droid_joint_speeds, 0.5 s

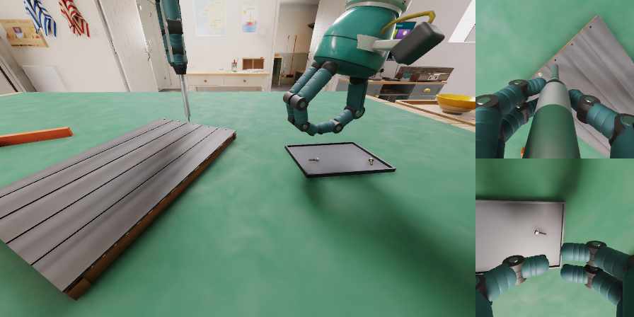R joints 106 71 -80 125 92 -69 -24, 420 -124 53, -1 20 -98, -19 96 20, 10, tips 0 -14 129, 12 13 130, -12 13 131. L joints 111 52 -62 91 -88 101 -96, 547 111 155, 1 1 -100, -94 -35 -1, 19, tips 0 20 145, 12 -16 147, -12 -15 146. Torso joints 374. Base. Camera 183 -1 157, 84 -1 -54, -1 -100 0

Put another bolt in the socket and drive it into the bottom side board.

[-0.11, -0.06, -0.08, 0.06, -0.32, 0.05, -0.28, 0.92, 0.000, 0.000, 0.000, 0.000, 0.000, 0.000, 0.000, 0.000, 0.000, 0.00, 0.00, 0.00, 0.00, 0.00, 0.00, 0.00, 0.97, 0.000, 0.000, 0.000, 0.000, 0.000, 0.000, 0.000, 0.000, 0.000, 0.000, 0.000, 0.000, 0.000]
